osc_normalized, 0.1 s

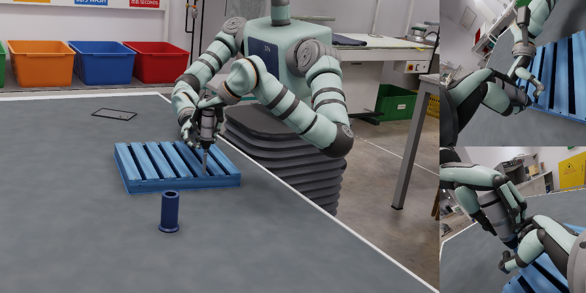R 463 302 125, -38 83 -40, 91 42 0, 28, tips 13 11 91, 13 68 92, 5 37 62. L 466 296 163, 2 -2 -100, -63 77 -3, 26, tips 12 -18 104, 21 -56 105, 6 -57 105. Base. Camera 1022 1359 567, -46 -82 -35, -88 46 9

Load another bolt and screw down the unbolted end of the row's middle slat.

[0.000, 0.000, 0.000, 0.000, 0.000, 0.000, 0.29, 0.000, 0.000, 0.000, 0.000, 0.000, 0.000, 0.000, 0.000, 0.000, 0.000, 0.000, 0.000, 0.000, 0.000, 0.000, 0.74, 0.000, 0.000, 0.000, 0.000, 0.000, 0.000, 0.000, 0.000, 0.000, 0.000, 0.000, 0.000]
